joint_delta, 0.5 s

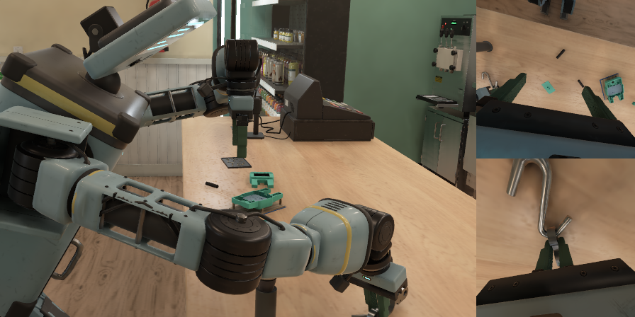R joints 107 31 -85 70 -100 64 -2, 674 -186 23, 26 22 -94, -65 76 0, 12. L joints 125 27 -64 111 104 -115 88, 420 101 288, 0 0 -100, 0 100 0, 110. Torso joints 356. Base. Camera 300 -1099 578, 9 96 -26, 100 -9 2

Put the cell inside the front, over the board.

R503501497504503502504488 L487515493501487534488461 T504 B500500500
